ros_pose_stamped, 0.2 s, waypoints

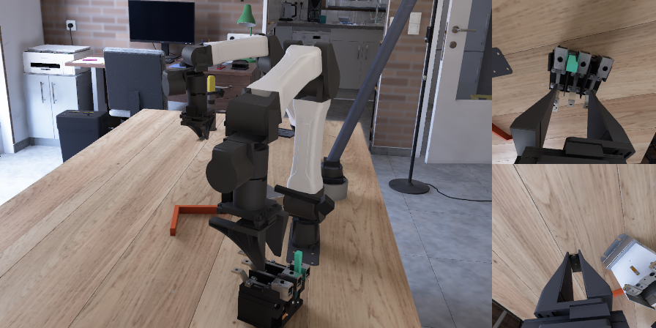R 380 -104 876, -2 -4 -100, -98 18 1, 17. L 118 564 864, 0 -1 -100, 39 92 0, 56. Camera 65 1336 1302, 12 -94 -33, -99 -14 3
right_pose: {position: {x: 0.3795, y: -0.1040, z: 0.8755}, orientation: {x: 0.642, y: -0.767, z: 0.009, w: 0.021}}
right_gripper: {position: 0.0165}
left_pose: {position: {x: 0.1177, y: 0.5644, z: 0.8636}, orientation: {x: 0.200, y: 0.980, z: -0.003, w: 0.001}}
left_gripper: {position: 0.0560}

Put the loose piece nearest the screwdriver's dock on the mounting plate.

right_pose: {position: {x: 0.3568, y: -0.0771, z: 0.8880}, orientation: {x: 0.725, y: -0.688, z: 0.008, w: 0.009}}
right_gripper: {position: 0.0073}
left_pose: {position: {x: 0.1179, y: 0.5643, z: 0.8636}, orientation: {x: 0.200, y: 0.980, z: -0.008, w: 0.000}}
